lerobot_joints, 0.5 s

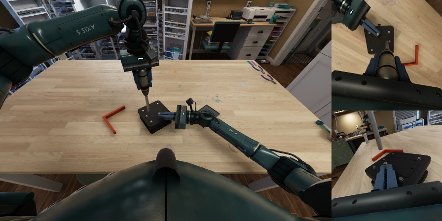R joints 30 30 -51 89 -56 39 -86, 466 23 840, 17 98 -11, 99 -17 0, 3. L joints 98 26 -82 91 -82 100 -93, 470 81 1016, 0 -1 -100, -34 94 -1, 33. Torso joints 348. Base. Head 0 48. Camera 107 0 1275, 67 0 -74, 0 -100 0
{"right_j1.pos": 29.8, "right_j2.pos": 29.8, "right_j3.pos": -51.1, "right_j4.pos": 88.6, "right_j5.pos": -55.8, "right_j6.pos": 38.9, "right_j7.pos": -86.0, "right_grip.pos": 3, "left_j1.pos": 97.8, "left_j2.pos": 25.6, "left_j3.pos": -82.4, "left_j4.pos": 90.9, "left_j5.pos": -82.4, "left_j6.pos": 100.4, "left_j7.pos": -93.4, "left_grip.pos": 30, "t1.pos": 348.5, "forward.pos": 0.0, "left.pos": 0.0, "turn_left.pos": 0.0, "pan.pos": 0.1, "tilt.pos": 48.1}

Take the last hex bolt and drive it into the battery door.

{"right_j1.pos": 30.0, "right_j2.pos": 29.8, "right_j3.pos": -51.6, "right_j4.pos": 88.2, "right_j5.pos": -56.4, "right_j6.pos": 38.6, "right_j7.pos": -85.6, "right_grip.pos": 5, "left_j1.pos": 98.3, "left_j2.pos": 17.4, "left_j3.pos": -82.5, "left_j4.pos": 85.6, "left_j5.pos": -82.4, "left_j6.pos": 100.1, "left_j7.pos": -90.5, "left_grip.pos": 0, "t1.pos": 348.3, "forward.pos": -0.1, "left.pos": 0.1, "turn_left.pos": 0.0, "pan.pos": 0.2, "tilt.pos": 48.1}
